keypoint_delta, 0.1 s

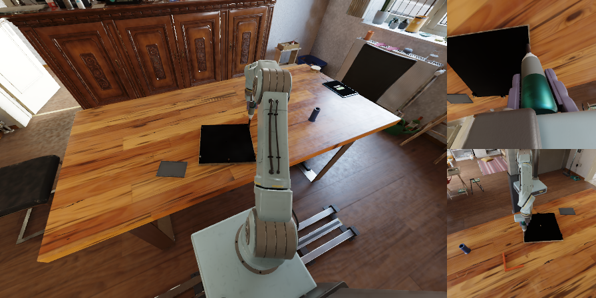R 143 546 761, 0 100 1, 99 0 14, 35. Base. Camera 730, 0 77 64, 100 0 0

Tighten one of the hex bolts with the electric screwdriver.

R500504500510499501491499499
